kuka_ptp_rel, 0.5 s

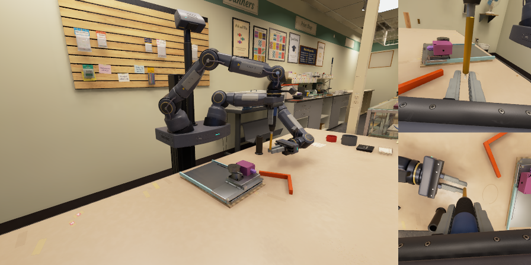R joints -37 60 -2 58 -15 74 36, 522 112 994, 0 0 -100, 11 -99 0, 32. L joints 27 82 16 52 30 93 47, 523 121 840, -31 -95 -11, -95 31 0, 13. Torso joints 531. Base. Camera 997 -693 1163, -78 58 -24, 60 80 -4

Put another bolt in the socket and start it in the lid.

R: PTP_REL {A1 0.22, A2 -1.76, A3 -0.01, A4 0.11, A5 0.04, A6 1.52, A7 -0.68}
R: GRIP(22.0)
L: PTP_REL {A1 -0.97, A2 -0.62, A3 -0.95, A4 -1.24, A5 -1.99, A6 0.72, A7 -0.73}
